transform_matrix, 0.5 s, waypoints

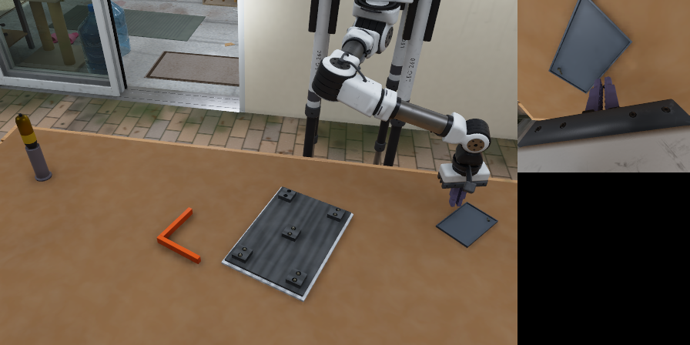R 632 266 810, -5 8 -99, 17 -98 -9, 6. Base. Camera 1622 -109 1671, -76 -13 -64, -17 98 1
matrix: 0.984 0.169 -0.054 0.632 0.173 -0.981 0.084 0.266 -0.039 -0.092 -0.995 0.810; gripper: 0.006
base: 0.000 0.000 0.000

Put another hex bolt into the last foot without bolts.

matrix: 0.808 0.583 0.089 0.644 0.481 -0.739 0.472 0.099 0.341 -0.338 -0.877 0.837; gripper: 0.000
